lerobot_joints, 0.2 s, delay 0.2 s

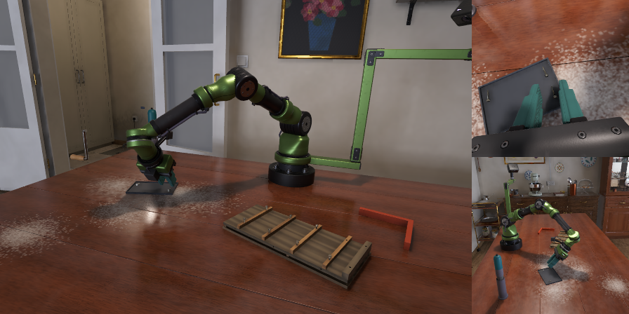R joints 25 60 -25 67 -40 102 -77, 285 -353 42, -66 -6 -75, -8 100 -1, 28. Camera 1030 119 371, -91 -30 -27, -32 95 3
{"j1.pos": 25.1, "j2.pos": 60.0, "j3.pos": -24.9, "j4.pos": 67.1, "j5.pos": -39.8, "j6.pos": 101.9, "j7.pos": -76.6, "grip.pos": 30}

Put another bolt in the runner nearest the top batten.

{"j1.pos": 25.0, "j2.pos": 60.1, "j3.pos": -24.7, "j4.pos": 68.3, "j5.pos": -39.1, "j6.pos": 100.3, "j7.pos": -75.4, "grip.pos": 14}
